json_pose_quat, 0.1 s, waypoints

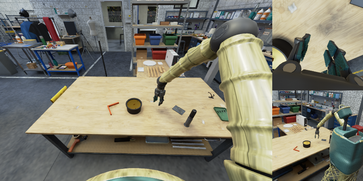R 811 -190 150, 0 0 -100, -75 -66 0, 50. Base. Camera 137 3 804, 79 2 -61, 3 -100 0
{"arm": {"position": [0.811, -0.190, 0.150], "rotation": [0.001, -0.911, 0.411, -0.001], "gripper": 0.050}, "base": [0.000, 0.000, 0.000]}

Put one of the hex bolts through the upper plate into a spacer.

{"arm": {"position": [0.804, -0.241, 0.146], "rotation": [-0.002, -0.843, 0.538, -0.003]}, "base": [0.000, 0.000, 0.001]}
